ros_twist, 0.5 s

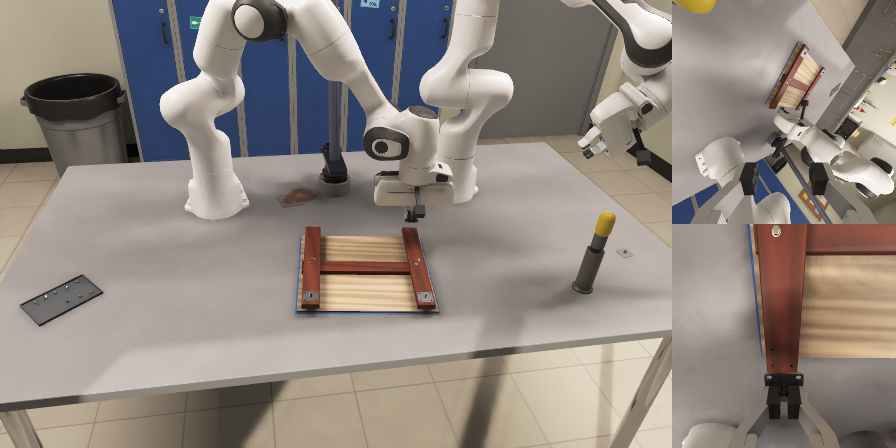R 309 155 851, 0 1 -100, -14 -99 -1, 6. L 458 491 1091, -5 -73 -68, 40 -64 66, 44. Camera 1417 -241 1576, -82 14 -55, 16 99 2

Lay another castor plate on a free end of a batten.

right_twist: {linear: {x: -0.001, y: 0.001, z: -0.010}, angular: {x: 0.00, y: 0.00, z: 0.00}}
right_gripper: {position: 0.000}
left_twist: {linear: {x: -0.012, y: 0.189, z: -0.061}, angular: {x: 0.55, y: 0.46, z: 0.54}}
left_gripper: {position: 0.044}
